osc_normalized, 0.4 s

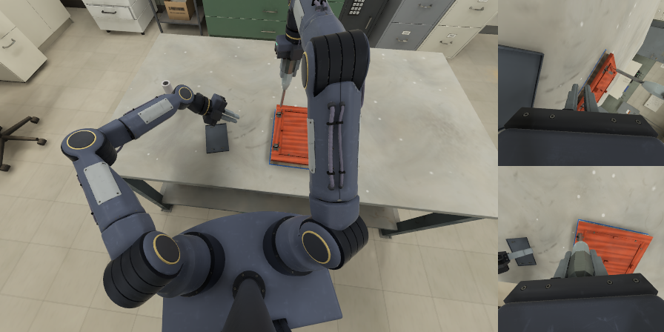R 615 -245 233, 1 0 -100, -1 -100 0, 34. L 575 -37 74, -2 -80 -60, 28 -58 76, 11. Base. Camera 37 -10 688, 45 -7 -89, -16 -99 0

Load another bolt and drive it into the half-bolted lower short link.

[0.000, 0.000, 0.000, 0.000, 0.000, 0.000, 0.98, 0.038, 0.155, -0.044, 0.342, -0.530, -0.515, 0.75, 0.000, 0.000, 0.000]
